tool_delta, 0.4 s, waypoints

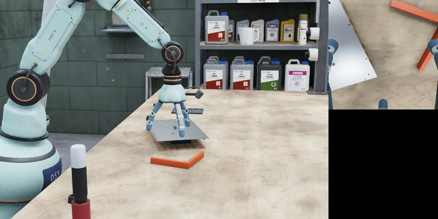R 24 390 1516, 0 100 -1, -64 -1 -76, 142, tips 0 -82 147, 71 41 147, -71 41 147. Base. Camera 1244, 0 21 98, 100 1 0

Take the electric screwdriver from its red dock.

R500500500t500500500i500500500m500500500 B500481501
